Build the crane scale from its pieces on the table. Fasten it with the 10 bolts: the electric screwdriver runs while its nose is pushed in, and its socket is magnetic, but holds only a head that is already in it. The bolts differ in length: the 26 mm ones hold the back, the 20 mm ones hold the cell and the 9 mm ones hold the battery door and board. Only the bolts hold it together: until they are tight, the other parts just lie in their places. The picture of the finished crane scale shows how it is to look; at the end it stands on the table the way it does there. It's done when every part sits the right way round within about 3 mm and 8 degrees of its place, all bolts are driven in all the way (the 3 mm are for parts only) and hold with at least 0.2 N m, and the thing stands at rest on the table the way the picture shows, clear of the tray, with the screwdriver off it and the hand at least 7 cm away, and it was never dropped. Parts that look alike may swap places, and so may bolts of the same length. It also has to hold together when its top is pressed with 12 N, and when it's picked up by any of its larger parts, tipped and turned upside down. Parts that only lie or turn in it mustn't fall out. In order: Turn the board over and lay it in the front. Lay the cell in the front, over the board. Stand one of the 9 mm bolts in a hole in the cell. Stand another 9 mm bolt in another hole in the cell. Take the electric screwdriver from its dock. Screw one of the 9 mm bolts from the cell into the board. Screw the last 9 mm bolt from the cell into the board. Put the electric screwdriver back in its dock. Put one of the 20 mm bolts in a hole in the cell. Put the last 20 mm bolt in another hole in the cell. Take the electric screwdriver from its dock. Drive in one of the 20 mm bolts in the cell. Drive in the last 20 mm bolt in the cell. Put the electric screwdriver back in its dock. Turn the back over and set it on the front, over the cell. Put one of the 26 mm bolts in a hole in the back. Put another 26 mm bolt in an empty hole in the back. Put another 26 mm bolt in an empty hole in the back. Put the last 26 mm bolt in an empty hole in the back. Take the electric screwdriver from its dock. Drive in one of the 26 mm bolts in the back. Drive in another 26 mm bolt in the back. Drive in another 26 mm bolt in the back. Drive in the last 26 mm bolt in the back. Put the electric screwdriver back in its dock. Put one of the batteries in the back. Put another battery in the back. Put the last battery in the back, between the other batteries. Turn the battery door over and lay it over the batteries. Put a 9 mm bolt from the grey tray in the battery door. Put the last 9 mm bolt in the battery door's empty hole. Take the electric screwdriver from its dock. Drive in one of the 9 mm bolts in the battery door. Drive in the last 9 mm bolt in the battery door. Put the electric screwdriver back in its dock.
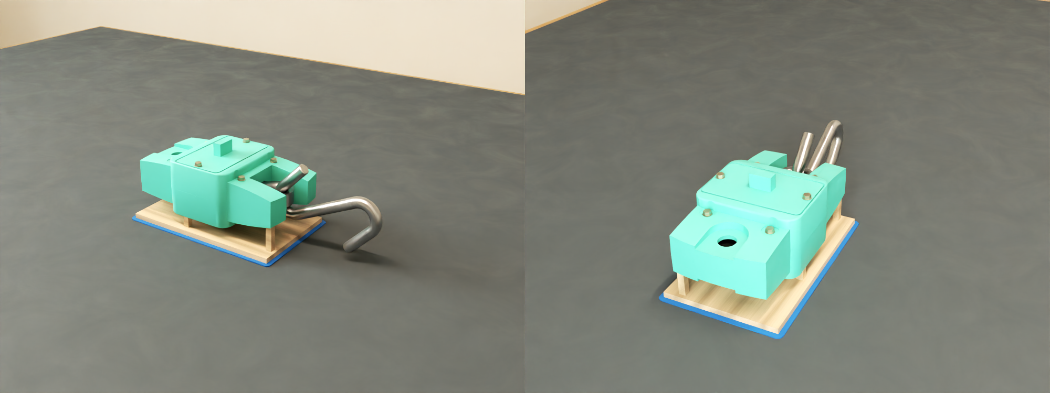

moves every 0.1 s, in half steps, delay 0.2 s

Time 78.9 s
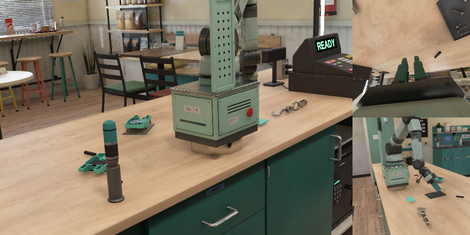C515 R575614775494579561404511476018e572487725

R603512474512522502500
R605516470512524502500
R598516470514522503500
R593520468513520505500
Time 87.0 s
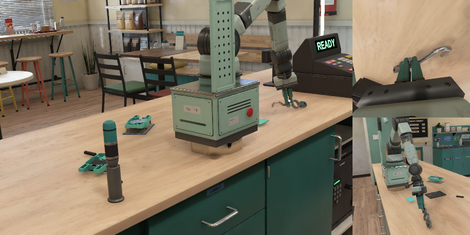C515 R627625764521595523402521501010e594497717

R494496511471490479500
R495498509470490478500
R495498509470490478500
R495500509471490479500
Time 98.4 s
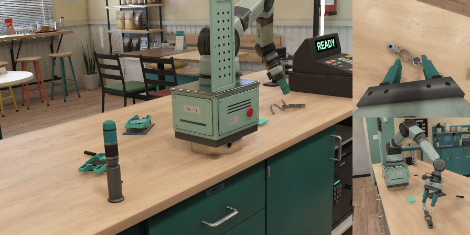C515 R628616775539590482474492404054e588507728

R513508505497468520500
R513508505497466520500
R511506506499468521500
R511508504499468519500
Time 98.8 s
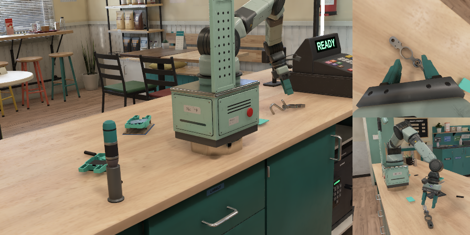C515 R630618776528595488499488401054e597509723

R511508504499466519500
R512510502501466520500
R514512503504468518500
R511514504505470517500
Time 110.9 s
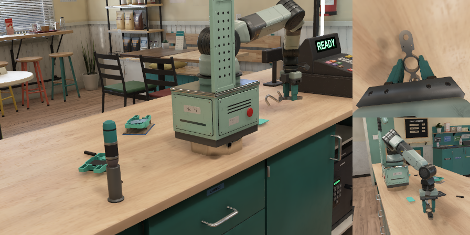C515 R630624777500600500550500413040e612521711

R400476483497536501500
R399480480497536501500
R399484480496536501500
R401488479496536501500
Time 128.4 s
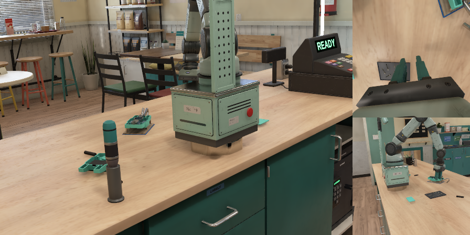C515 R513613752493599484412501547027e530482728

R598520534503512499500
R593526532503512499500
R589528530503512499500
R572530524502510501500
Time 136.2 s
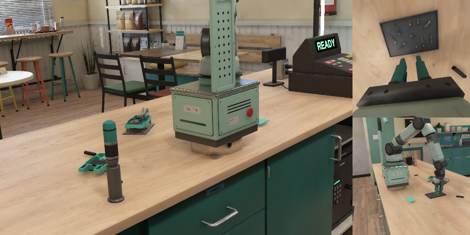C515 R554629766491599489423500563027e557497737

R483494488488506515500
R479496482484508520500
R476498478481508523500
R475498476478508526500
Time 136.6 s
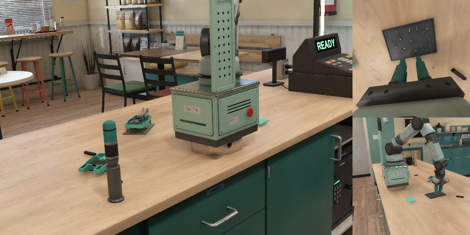C515 R552627764483597483425498566027e560497737

R474498478477510528500
R474498478478510526500
R475500476476508525500
R477500477476508525500
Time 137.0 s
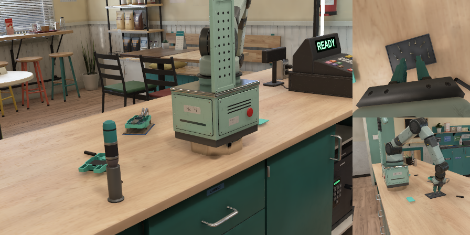C515 R546627760464588470430496571027e568503737

R476500478476508525500
R476502478477508523500e533550503
R478502479477508522500
R481502482480506520500
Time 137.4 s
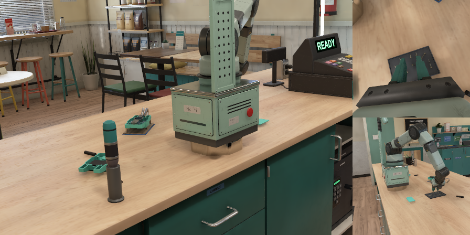C515 R542627755449575459435496575027e575512738

R485504484483504517500
R488508485484504514500
R493514491490502509500
R496518494494502504500
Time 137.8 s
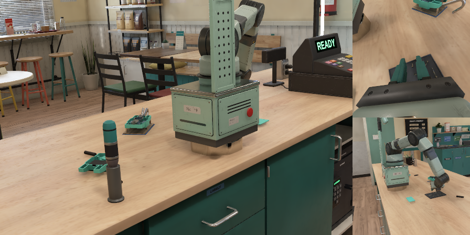C515 R537627751436558451439499579027e580521739

R498516499
R500512500
hold
hold
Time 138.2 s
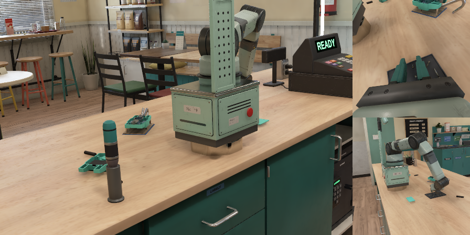C515 R536630750433555449440500580027e581527740

hold
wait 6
R500500500499500502500
hold
hold
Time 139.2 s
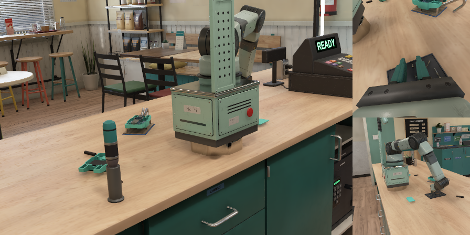C515 R537631750433555449440500580027e580528740

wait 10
R500500500500500500484
hold
hold
hold
hold
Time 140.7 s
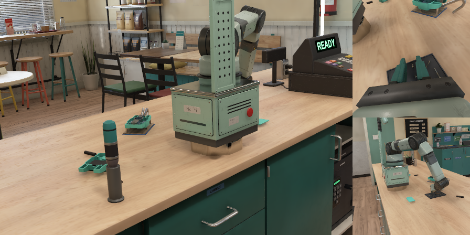C515 R537631750433554449440500580027e581528740

R500502500
R500508500
R500510500
R499510502
R499508502
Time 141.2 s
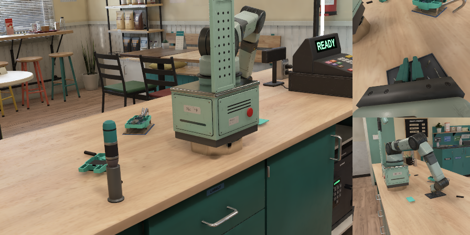C515 R537632750433554449440500580011e581529740

R498506499
R500506500
R500506500
R500504500
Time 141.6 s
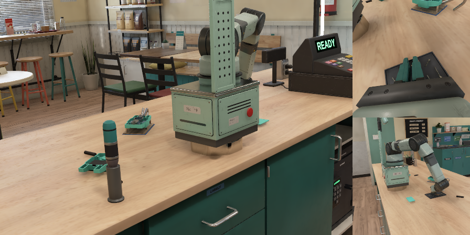C515 R536633750433554449440500580011e580530740

R500500500
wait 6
R500500500500500500489
hold
hold
hold
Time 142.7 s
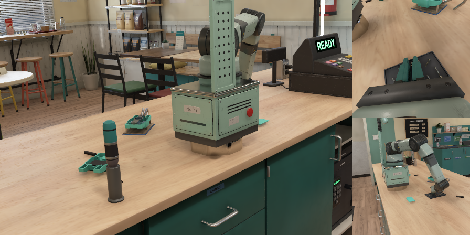C515 R536634750433554449440500580011e580531741

hold
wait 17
R500494500
R500482500
R494468500504498499500
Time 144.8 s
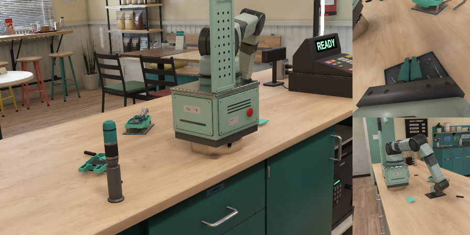C515 R536634750433554449440500580006e580531741

R482456498512494502500
R468454499522490504500
R456462499528486506500
R448470496531482507500
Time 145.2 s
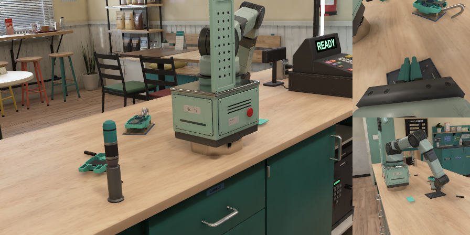C515 R535628750434556450438497579006e580524739

R447478494532482505500
R450482492532484505500
R448484492532482505500
R450486490531482503500
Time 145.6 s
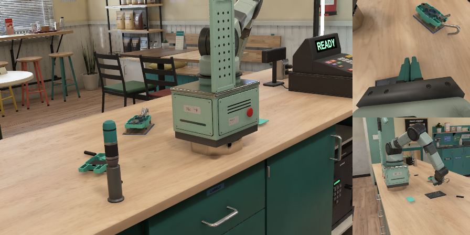C515 R523620749437565457429475566006e578513737

R450488492531480503500
R451488493531480503500
R450488490531480503500
R449488488530480500500
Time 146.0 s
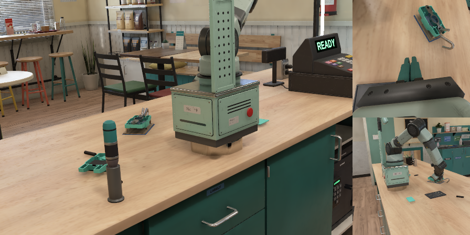C515 R512618747441572464422459547006e574506736

R450490486530478500500
R452492485530478500500
R453494483530478500500
R454494481528478499500
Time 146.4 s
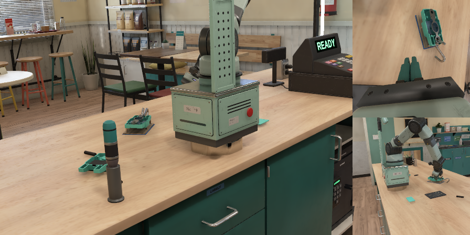C515 R501616744445579473417450524006e569500735

R454494479528476499500
R454494481529476498500
R456494480527476495500
R456494480527476495500
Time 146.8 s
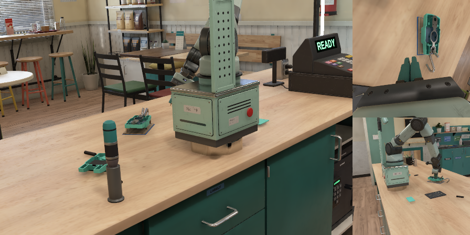C515 R491614740450584481414448498006e562496735

R455496477527476495500
R456496475525476494500
R458496474525474494500
R461498473526474492500
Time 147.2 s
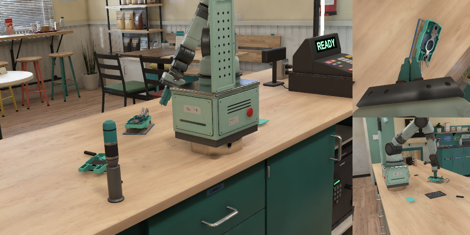C515 R481613735455589491415455473006e549490735

R461498473526474492500
R460498470524474492500
R460498470525474490500
R462500469523474489500
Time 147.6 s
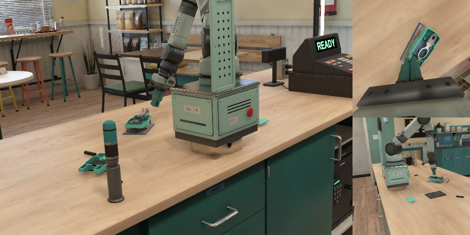C515 R473613729461592500421466449006e530485730

R462502469523474489500
R464504470523476489500
R467508469521476489500
R470514470519478490500
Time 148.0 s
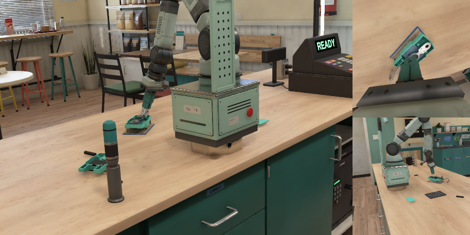C515 R465613723467594509431483429006e508480720

R475520474516480491500
R482528479512486491500
R491534488506492496500
R498532495
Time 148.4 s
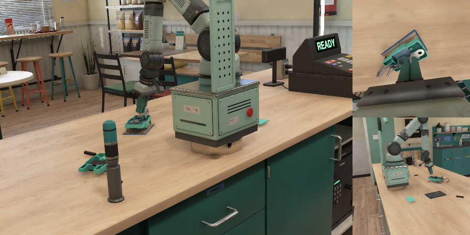C515 R459616717471594516441496419006e491480708

R499524497500500500500
R498512499
R500504500
hold
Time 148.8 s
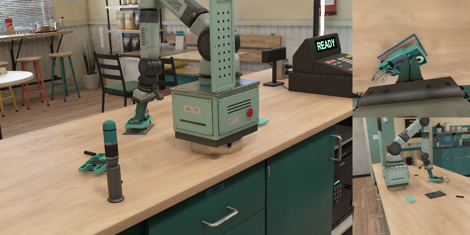C515 R458623715473595518444500417006e484486708

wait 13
R501502498
hold
R501504498
R500504500
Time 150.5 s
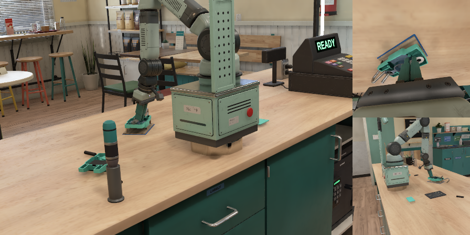C515 R458623715473595518444500417006e484487708

R500506500
hold
R500504500
hold
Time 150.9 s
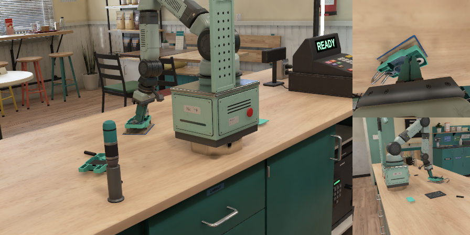C515 R458624715473595518444500417006e483488708

R500504500
hold
R500502500
R500502500
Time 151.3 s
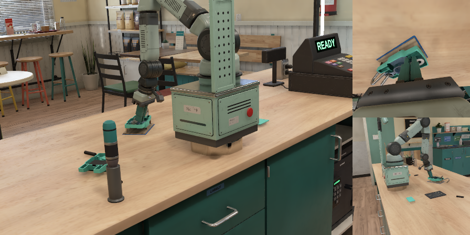C515 R458625715473595518444500417006e483488709

R502502501
R502502501
hold
R499502502
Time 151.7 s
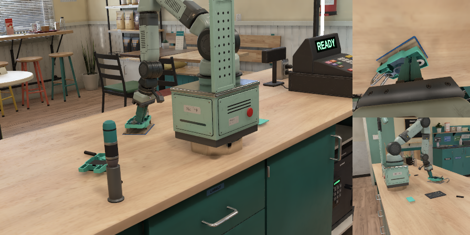C515 R458625715473595518444499417006e483489709

hold
hold
R500502500
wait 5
Re482500479
hold
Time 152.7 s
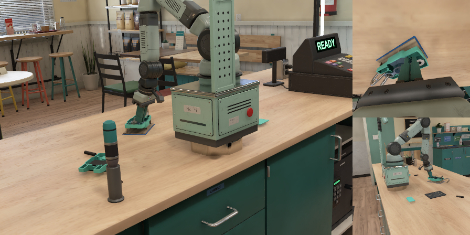C515 R458625715473595518444499417006e483489709

hold
hold
hold
hold
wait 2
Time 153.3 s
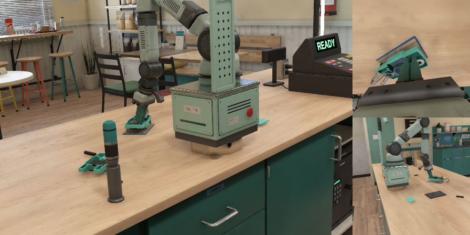C515 R458625715473595518444500417006e481488706

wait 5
R500502500500500500515
R500502500500500500505
hold
hold
hold
hold
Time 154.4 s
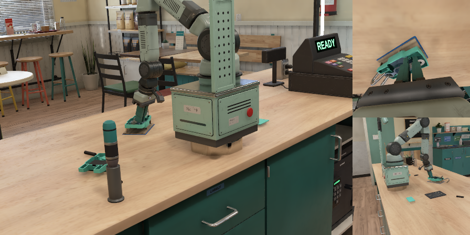C515 R458625715473595518444500417011e481488706

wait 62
R500496500
R500486500
R499468504
R500452511502500501504
R505450538505504504500
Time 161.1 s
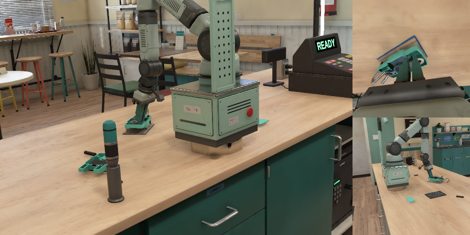C515 R458624715473595518444499417011e482487706

R514462573508506507500
R523476594510508508500
R529488596512508509500
R537494597513508511500
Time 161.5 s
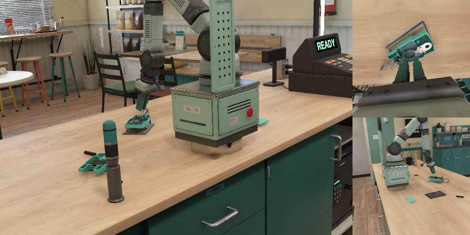C515 R460614726470593523442501419015e490479705

R548498592511506510500
R557500589511508510500
R565502583511508510500
R573506573512508513500
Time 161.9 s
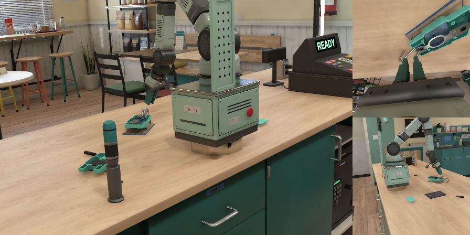C515 R469613747465588532437503422015e501481716

R579506565512508513500
R586508555510508512500
R591506544511506510500
R597510531511506510500
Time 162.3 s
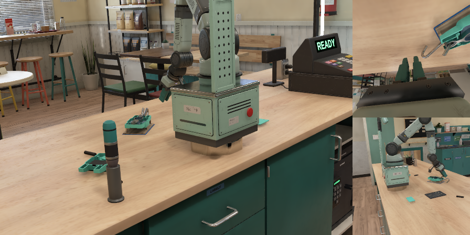C515 R483614761460582541433504426015e517485728

R597512520510508512500
R599512508510508512500
R601510498510506512500
R598512487512506513500
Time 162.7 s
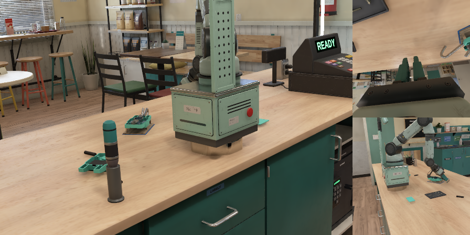C515 R506616768455574550428503431015e535490735

R596520475510506512500
R586524469509506512500e598552506
R582526468509506512500
R567528469509504510500
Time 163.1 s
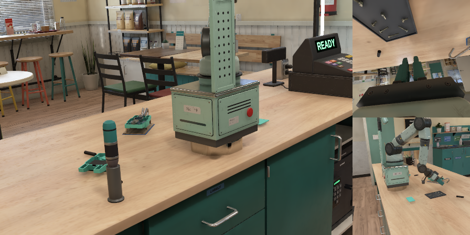C515 R526619765451566557425502434015e554498738

R551532472505502508500
R531534479504502506500
R517534487
R506528494
